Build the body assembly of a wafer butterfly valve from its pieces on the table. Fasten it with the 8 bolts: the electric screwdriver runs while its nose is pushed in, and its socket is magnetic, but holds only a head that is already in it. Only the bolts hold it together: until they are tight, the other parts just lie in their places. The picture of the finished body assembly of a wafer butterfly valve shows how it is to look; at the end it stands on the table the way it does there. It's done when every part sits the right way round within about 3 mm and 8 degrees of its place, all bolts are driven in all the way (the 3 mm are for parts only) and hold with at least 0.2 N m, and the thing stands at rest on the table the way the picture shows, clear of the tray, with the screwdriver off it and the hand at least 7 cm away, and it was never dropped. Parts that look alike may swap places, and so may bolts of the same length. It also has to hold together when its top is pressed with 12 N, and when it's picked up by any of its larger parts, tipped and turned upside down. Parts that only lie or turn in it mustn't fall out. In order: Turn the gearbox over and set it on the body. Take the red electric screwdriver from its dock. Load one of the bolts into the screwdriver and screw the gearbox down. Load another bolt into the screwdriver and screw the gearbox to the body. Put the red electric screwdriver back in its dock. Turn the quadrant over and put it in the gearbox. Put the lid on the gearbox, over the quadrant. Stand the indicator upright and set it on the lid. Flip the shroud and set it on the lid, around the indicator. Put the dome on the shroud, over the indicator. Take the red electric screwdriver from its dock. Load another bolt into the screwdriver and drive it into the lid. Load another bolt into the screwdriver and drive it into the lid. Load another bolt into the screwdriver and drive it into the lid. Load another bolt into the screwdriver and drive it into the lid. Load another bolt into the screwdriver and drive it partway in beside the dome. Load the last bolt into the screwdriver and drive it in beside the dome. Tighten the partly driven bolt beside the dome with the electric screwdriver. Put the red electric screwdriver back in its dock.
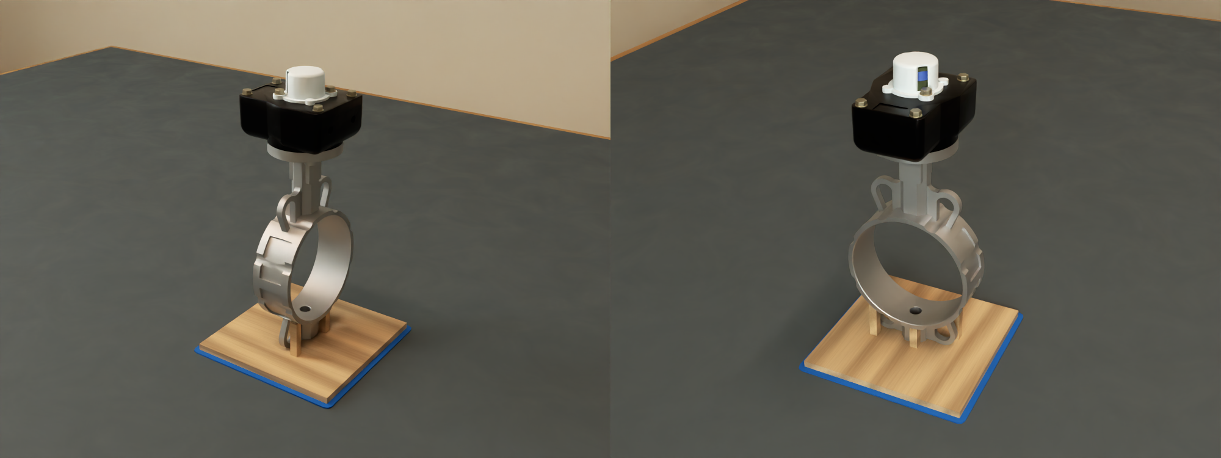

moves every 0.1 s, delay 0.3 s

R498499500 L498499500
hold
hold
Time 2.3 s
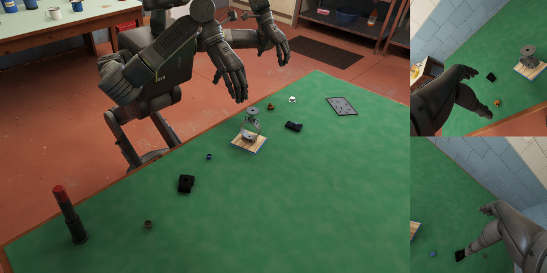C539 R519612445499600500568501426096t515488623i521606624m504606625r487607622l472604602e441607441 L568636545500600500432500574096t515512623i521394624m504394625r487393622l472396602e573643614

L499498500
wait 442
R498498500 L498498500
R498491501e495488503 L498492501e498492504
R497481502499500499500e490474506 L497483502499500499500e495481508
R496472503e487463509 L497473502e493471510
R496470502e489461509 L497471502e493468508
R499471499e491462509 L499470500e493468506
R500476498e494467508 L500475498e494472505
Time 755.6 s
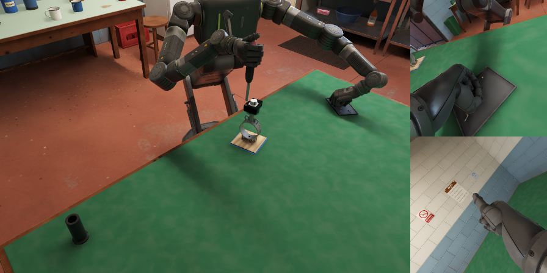C539 R555600488595492470470489405000t567594580i522543572m505539569r489538569l471547573e457655541 L662705561503598519597502475000t518460606i519447608m507457571r490460563l479461557e648637605

L498494501t500498499i500503499r500499498
L498490501m500499499
L499486501t500499499i500502499m500499501
L499486501r499499501l500500501
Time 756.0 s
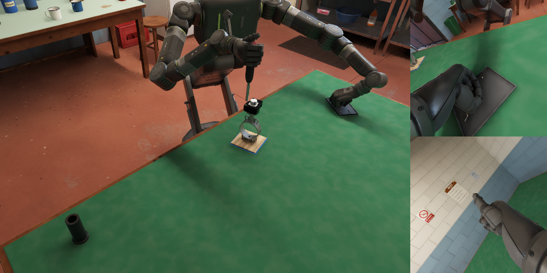C539 R555600488595492470470489405000t567594580i522543572m505539569r489538569l471547573e457655541 L662705561503598519597502475000t518460606i519447608m507457567r490460560l479461554e648637605

L499491501m500500502
Lr500500501
L499498501r500500501l500500501
hold
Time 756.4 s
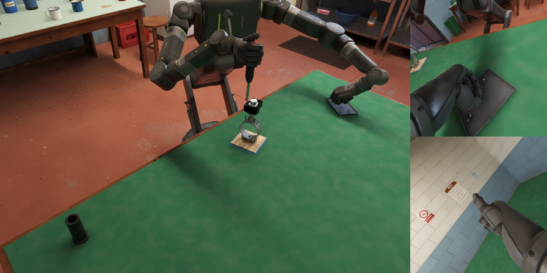C539 R555600488595492470470489405000t567594580i522543572m505539569r489538569l471547573e457655541 L662702561503598519597501475000t518461606i519448608m507456566r490459559l479460553e650635607

hold
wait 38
R499496501 L499495501
R500489501 L499487501
R506483503 L494482497500498500500
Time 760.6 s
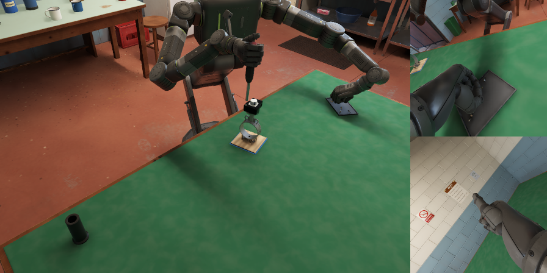C539 R555600488595492470470489405000t567594580i522543572m505539569r489538569l471547573e457655541 L662701561503598519597502475000t518461606i519448608m507456568r490458561l478460555e650635607

R517481506 L484483489499494501500
R529483509e532491489 L474489481499491501500
R539486511 L469494477500488502500
R545488512e545491492 L465496476500486503500
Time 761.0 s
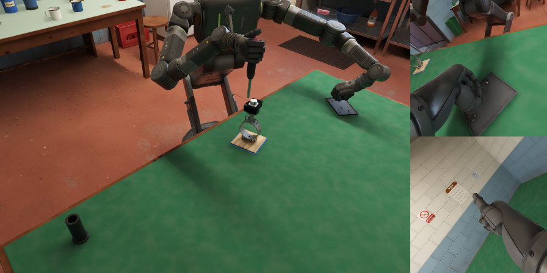C539 R556597489595492470469489405000t567594580i522543572m505539569r489538569l471547573e458653540 L662697561503598519597502476000t518461606i519448608m507456568r490458561l478460555e651633608

R546489513500500501500 L463497476500485504500
R542489513 L463495477500486504500e496503496
R536490512 L463494478501486505500
R530491510e531490500 L463493479501486506500
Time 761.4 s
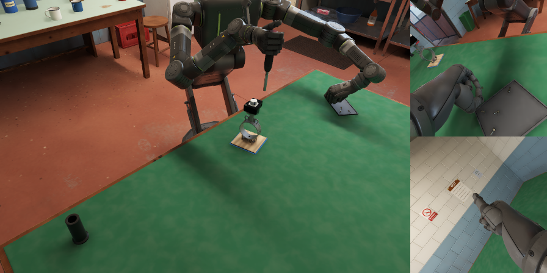C539 R573591493595492471470489405000t567594580i522543572m505539569r489538569l471547573e474650536 L648694550496598518600505494000t518461606i519448608m507456568r490458561l478460555e650634607

R525493508 L464493480502485506500
R519494506 L466492481502485507500t501498499
R512495504 L467491482503486507500
R506497503 L467491483503486508500e496504496
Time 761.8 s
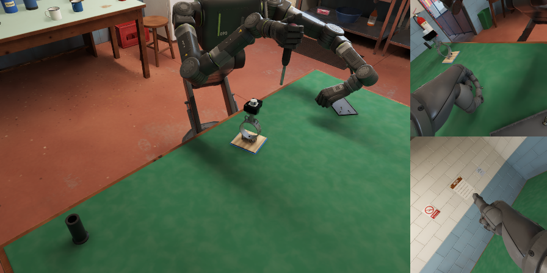C539 R588588498595493471470488405000t567594580i522543572m505539569r489538569l471547573e490647536 L633692541486597518598512514000t518461606i519448608m507456568r490458561l478460555e648636605

R503498502 L467490482504486509500
R502498502 L469490483504486509500
L470490484504486510500
L471490485505486510500
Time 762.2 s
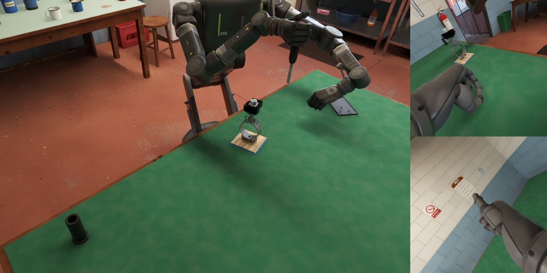C539 R593587499595493471470488405000t567594580i522543572m505539569r489538569l471547573e496645537 L621690534474595519593519532000t518461606i519448608m507456568r490458561l478460555e647638604

L472490485506487511500
L472489485506487511500e496506497
L473489485506487512500
L475488486506487512500
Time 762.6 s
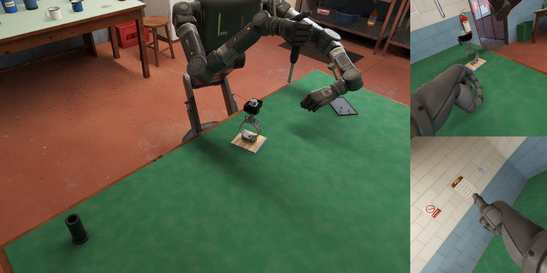C539 R594587499595493471470488405000t567594580i522543572m505539569r489538569l471547573e497645537 L607685526456588518580529553000t518461606i519448608m507456568r490458561l478460555e645641603

L476489486507487513500
L478489486508487513500
L480490487508488514500
L482490487508488514500
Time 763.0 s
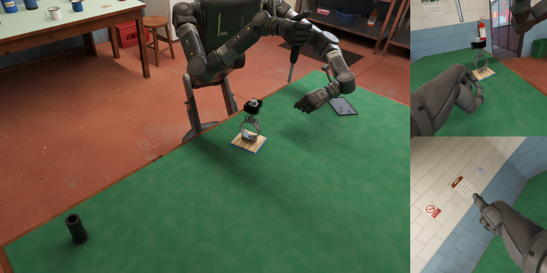C539 R594587499595493471470488405000t567594580i522543572m505539569r489538569l471547573e497645537 L597681519439577516563536569000t518461606i519448608m507456568r490458561l478460555e643644602

L483491488508488515500
L485490488509488516500
L487491488509489516500e488519501
L489491487509489516500
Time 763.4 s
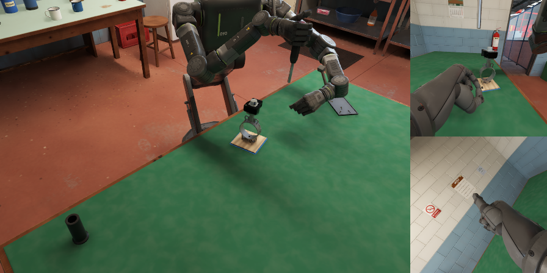C539 R594587499595493471470488405000t567594580i522543572m505539569r489538569l471547573e497645537 L588676513422562512543538582000t518461606i519448608m507456568r490458561l478460555e641648602

L491492488509490516500e485522502
L493492489509490517500
L496494490509490518500
L498494490509491518500e485519503
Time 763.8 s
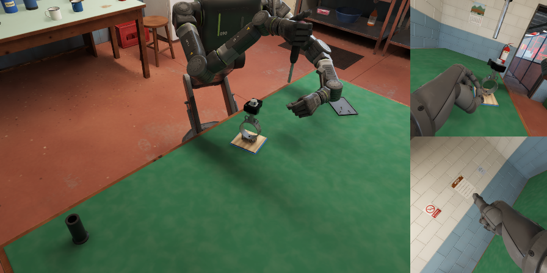C539 R594587499595493471470488405000t567594580i522543572m505539569r489538569l471547573e497645537 L583672508409541506521534592000t518461606i519448608m507456568r490458561l478460555e637655603

L500495490510491518500
L501496491510491518500e481521504
L503497492509492518500i500501500
L504499493508493518500e481519503
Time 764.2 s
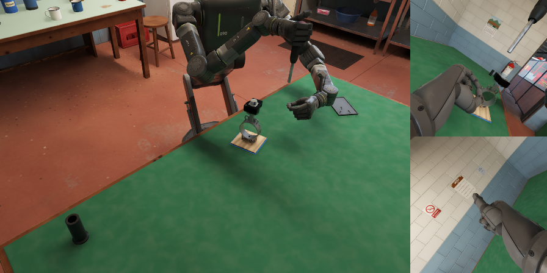C539 R594587499595493471470488405000t567594580i522543572m505539569r489538569l471547573e497645537 L582669503401517497501524597000t518461606i519448608m507456568r490458561l478460555e632662604

L506499493507493517500
L507499495507494515500
L506499496506496512500e490508502
L505499498504497509500
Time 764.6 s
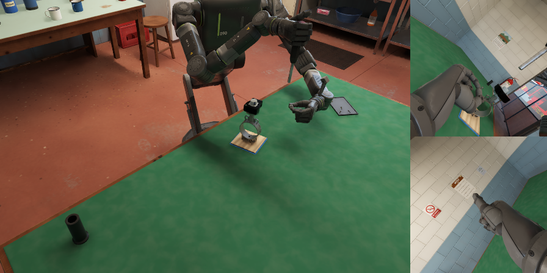C539 R594587499595493471470488405000t567594580i522543572m505539569r489538569l471547573e497645537 L584668499401492487486510599000t518461606i519448608m507456568r490458561l478460555e625670606

L503500499503497507500e489508501
L502499499502498504500
L500499500501499502500i500502499
hold
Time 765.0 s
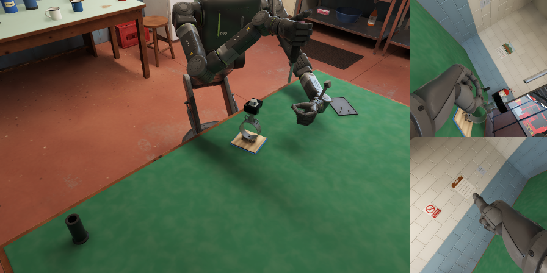C539 R594587499595493471470488405000t567594580i522543572m505539569r489538569l471547573e497645537 L587667497405478480480500598000t518461606i519448608m507456568r490458561l478460555e621674607

hold
Lt500498499
hold
hold
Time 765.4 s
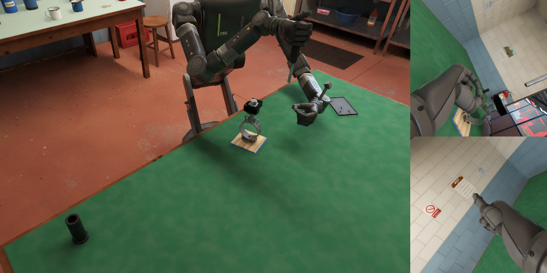C539 R594587499595493471470488405000t567594580i522543572m505539569r489538569l471547573e497645537 L588668497406475478478498598000t518461606i519448608m507456568r490458561l478460555e620676608

hold
hold
hold
hold
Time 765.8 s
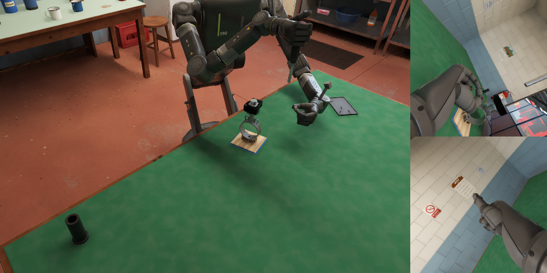C539 R594587499595493471470488405000t567594580i522543572m505539569r489538569l471547573e497645537 L588668497405475478478498598000t518461606i519448608m507456568r490458561l478460555e620676608

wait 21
Lt500498500
hold
hold
Lt500498499
hold
hold
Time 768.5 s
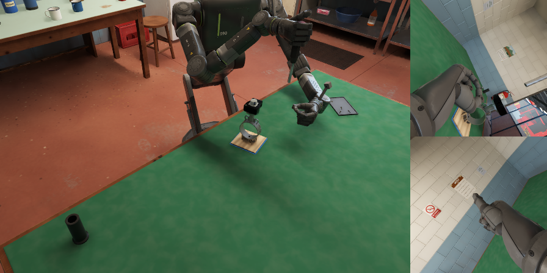C539 R594587499595493471470488405000t567594580i522543572m505539569r489538569l471547573e497645537 L588668497405475478478498598000t518461606i519448608m507456568r490458561l478460555e620675608

hold
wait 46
Lt499497498
hold
hold
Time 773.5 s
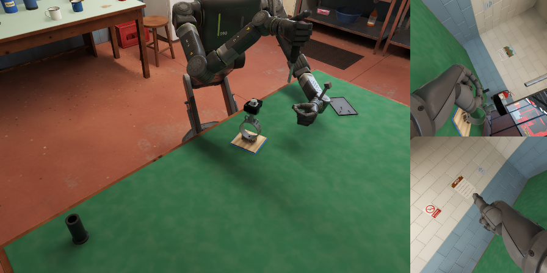C539 R594587499595493471470488405000t567594580i522543572m505539569r489538569l471547573e497645537 L588668497405475478478498598000t518460606i519448608m507456568r490458561l478460555e620675608

hold
Lt501498499
R500500501
R503505500500498500500
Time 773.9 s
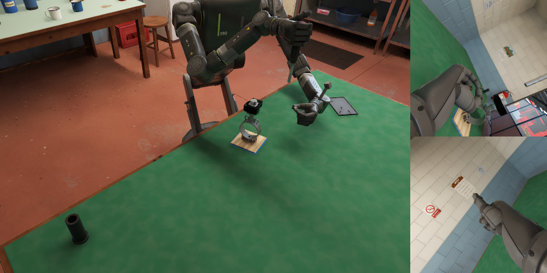C539 R594587499595493471470488405000t567594580i522543572m505539569r489538569l471547573e497645537 L588668497405475478478498598000t517460606i519447608m507456568r490458561l478460555e620675608

R508512498500495500500e496505501
R512520497499492500500
R514525496499489499500
R513529498500488498500e491514504
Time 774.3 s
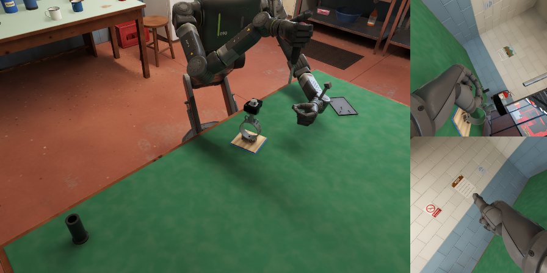C539 R595589499596492472472488405000t567594580i522543572m505539569r489538569l471547573e497645538 L588668497405475478478498598000t517460606i519447608m507456568r490458561l478460555e620675608

R510529500500490499500
R505528501499494500500
R502523500499497500500e495514506
R499516500
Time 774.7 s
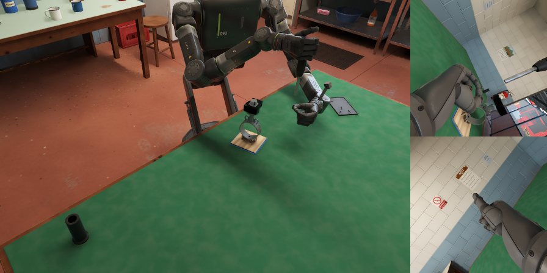C539 R601600498599490487485488402000t567595580i522543572m505539569r489538569l471547573e494650539 L588668497405475478478498598000t517460606i519447608m507456568r490458561l478460555e620676608

R499509501
R498504501
R499503501
L499498501
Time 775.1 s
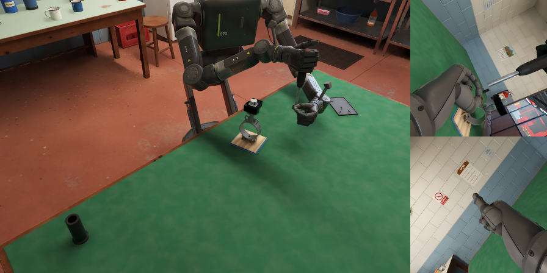C539 R603609498599490491489487401000t567595580i522543572m505539569r489538569l471547573e492656542 L588668497405476478478498598000t517460606i519447608m507456568r490458561l478460555e620676608

hold
hold
hold
hold
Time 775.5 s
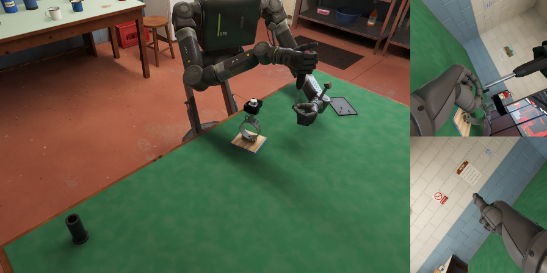C539 R603610498599490491489488401000t567595580i522543572m505539569r489538569l471547573e492658543 L588667497405475478478498598000t517460606i519447608m507456568r490458561l478460555e620676608

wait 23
Lt501497498
hold
hold
hold
hold
hold
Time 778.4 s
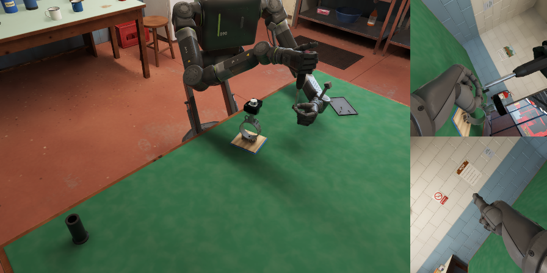C539 R603610498599490491489488401000t567595580i522543572m505539569r489538569l471547573e492658543 L588667497405475478478498598000t518460606i519447608m507456568r490458561l478460555e620676608

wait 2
R499499501
R499500501
R499501501
R499501501
R499501501
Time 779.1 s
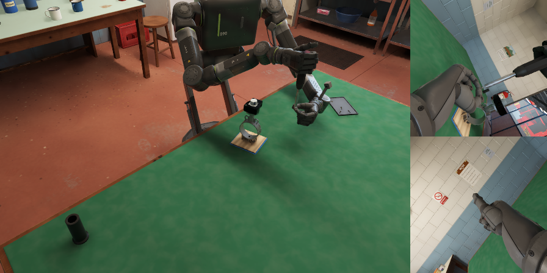C539 R603610498599490491489488401000t567595580i522543572m505539569r489538569l471547573e492658543 L588667497405475478478498598000t518460606i519447608m507456568r490458561l478460555e620676608

R499501501
R499500500
hold
hold
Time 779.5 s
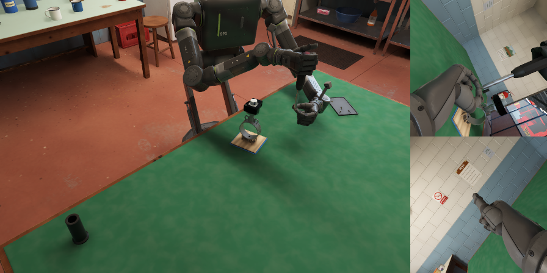C539 R603611498599490491489487401000t567595580i522543572m505539569r489538569l471547573e492658543 L588667497405475478478498598000t518460606i519447608m507456568r490458561l478460555e620676608

R499499502
hold
R498499502
hold
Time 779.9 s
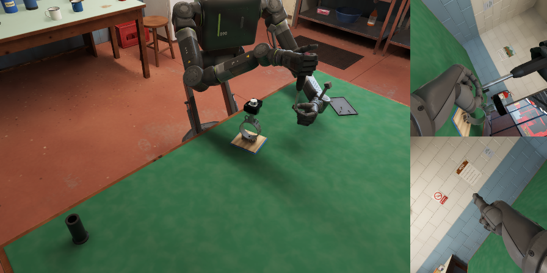C539 R603612498599490491489488401000t567595580i522543572m505539569r489538569l471547573e492659543 L588667497405475478478498598000t518460606i519447608m507456568r490458561l478460555e620676608

hold
R499498500
R499499500
hold
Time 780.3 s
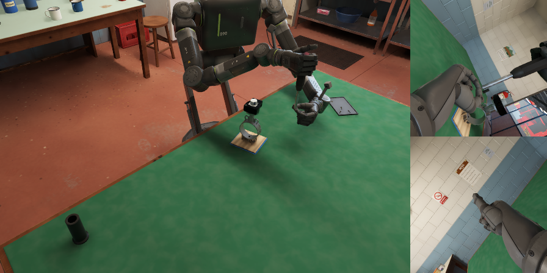C539 R603612498599490491489487401000t567595580i522543572m505539569r489538569l471547573e492659543 L588667497405475478478498598000t518460606i519447608m507456568r490458561l478460555e620676608

R499500501
hold
R499500501
hold
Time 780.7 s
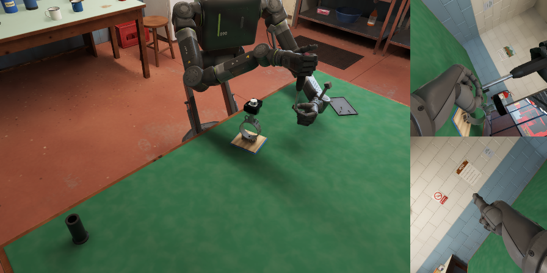C539 R603612498599489491489488401000t567595580i522543572m505539569r489538569l471547573e492659543 L588667497405476478478498598000t518460606i519447608m507456568r490458561l478460555e620676608

R499498501
R499496501e498496497
R499494501
R498492501
R498491501
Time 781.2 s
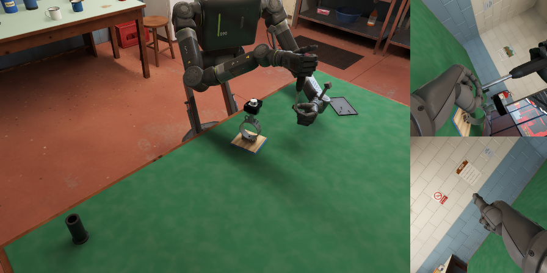C539 R603613498599490491489488401000t567595580i522543572m505539569r489538569l471547573e492659544 L588667497405475478478498598000t518460606i519447608m507456568r490458561l478460555e620676608

hold
R499496501
R499498501 Lt500498499
hold
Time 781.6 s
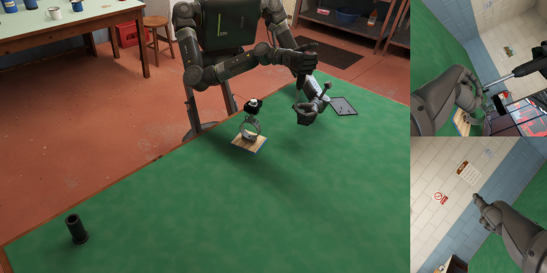C539 R603610498599489491489488401000t566595580i522543572m505539569r489538569l471547573e492658543 L588667497405475478478498598000t518460606i519447608m507456568r490458561l478460555e620676608

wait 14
Lt500499500
hold
hold
hold
hold
hold
hold
hold
hold
hold
hold
hold
hold
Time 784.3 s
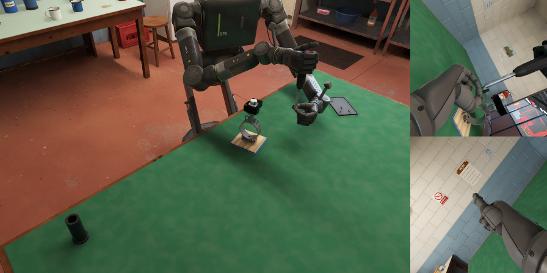C539 R603610498599489491489488401000t566595580i522542572m505539569r489538569l471547573e492658543 L588667497405475478478498598000t518460606i519448608m507456568r490458561l478460555e620676608

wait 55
Lt500499500i500501500
Lt500501500i500499500
Lt500502500i500498500
Lt500507500i499493500m500500502r500500502l500500502
Li499492500r500501503
Li499494500m499499503r500502503
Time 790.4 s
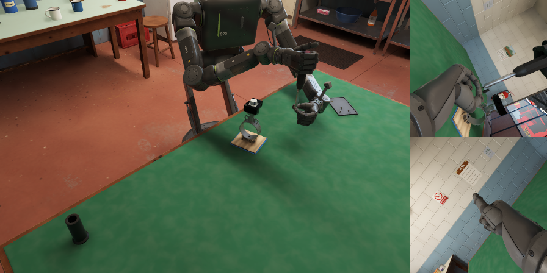C539 R603610498599490491489488401000t566595580i522542572m505539569r489538569l471547573e492658543 L588667497405475478478498598000t518460606i519447608m507456568r490458561l478460555e620676608

Lm499500502r500501503l500500502
R499496501 Lm500500502
R499489501 Lm500500502r500500502
R498480501e500486492 Lm500500502r500500501
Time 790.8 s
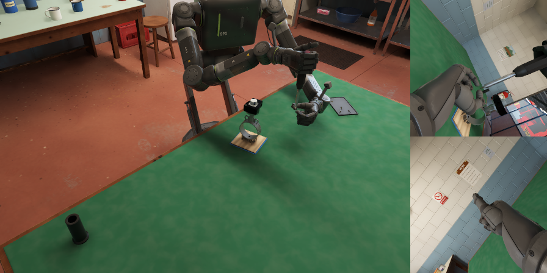C539 R603610498599490491489488401000t566595580i522542572m505539569r489538569l471547573e492657542 L588667497405475478478498598004t518466606i518439608m506456570r490460564l478460557e620676608

R494469501 Lm500500502l501501501
R486465501500503501500e495478488
R471468500500506501500 Lm500500501
R459476500500508501500e476491492
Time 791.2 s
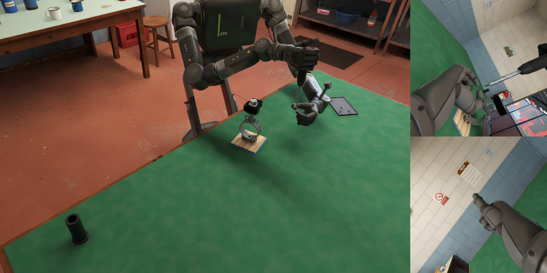C539 R603605498599489491489488401000t566595580i522542572m505539569r489538569l471547573e492655541 L588667497405475478478498598004t518467606i518439608m506456573r490460566l478460558e620676608

R452487499500509502500
R452494500500509502500 Lm500500501
R455500500500508502500e470506500
R462503501500506501500
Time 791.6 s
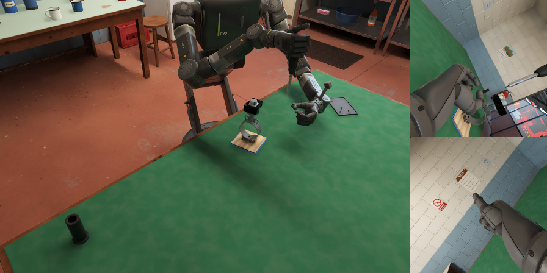C539 R593595497598490484483488402000t566595580i522542572m505539569r489538569l471547573e487649537 L588667497405475478478498598004t518467606i518439608m506456574r490460566l479461559e620675608

R471509501500504501500e476508504
R481512501
R490511501500501500500
R496508501
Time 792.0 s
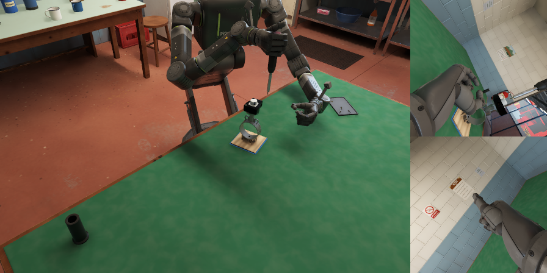C539 R574595496596492472471487405000t566595580i522542572m505539569r489538569l471547573e476651537 L588667497405476478478498598004t518467606i518439608m506456574r490460566l479461559e620676608

R500505502
R500502501
R500501501 L499499501
R499500501
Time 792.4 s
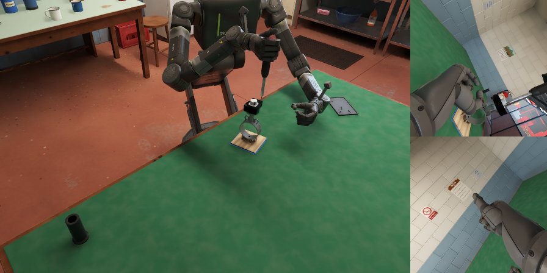C539 R570600496595492471470487405000t566595580i522542572m505539569r489538569l471547573e471655539 L588667497405476478478498598004t518467606i518439608m506456574r490460566l479461559e620675608

hold
hold
hold
hold
hold
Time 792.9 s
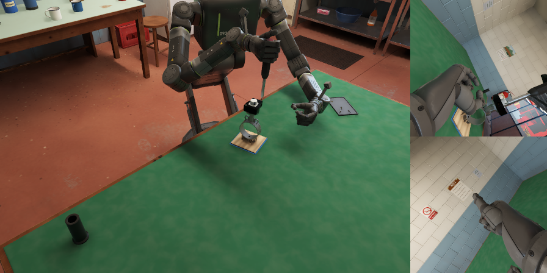C539 R570601496595492471470487405000t566595580i522542572m505539569r489538569l471547573e471656540 L587668497405476478478498598004t518467606i518439608m506456574r490460566l479461559e620675608

hold
hold
hold
hold
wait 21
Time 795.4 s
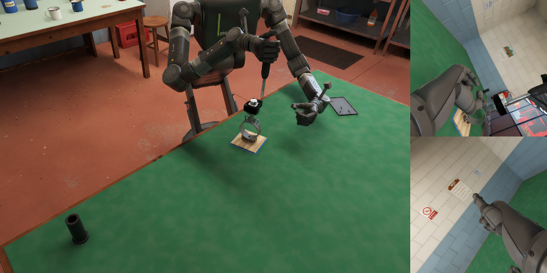C539 R570601496595492471470487405000t566595580i522542572m505539569r489538569l471547573e471656540 L587668497405476478478498598004t518467606i518439608m506456574r490460566l479461559e620675608

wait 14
R499499501
R499500501e498498499
R499501501
R500501501
